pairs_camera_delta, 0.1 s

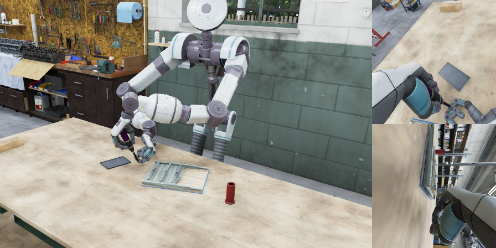R -268 209 1840, -60 69 -42, 64 10 -76, 0, tips 24 50 133, 28 66 135, 9 54 85. L -309 105 1766, 33 77 54, 88 -46 12, 23, tips 21 -30 153, 34 -72 154, 8 -74 154. Base. Camera 1608, 3 -94 -33

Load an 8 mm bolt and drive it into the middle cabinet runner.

R: position x=+0 y=+0 z=+0 rotation rx=+0.0 ry=+0.0 rz=-0.1 thumb thumb_x=+1 thumb_y=+6 thumb_z=-4 index index_x=+1 index_y=-4 index_z=-2 middle middle_x=+0 middle_y=+0 middle_z=-2 | L: position x=+0 y=-1 z=+1 rotation rx=+0.1 ry=-1.2 rz=-1.2 grip=-15 thumb thumb_x=+4 thumb_y=-36 thumb_z=-12 index index_x=-4 index_y=+19 index_z=-8 middle middle_x=-1 middle_y=+18 middle_z=-9 | base forward=+0 left=+0 turn_left=+0.0
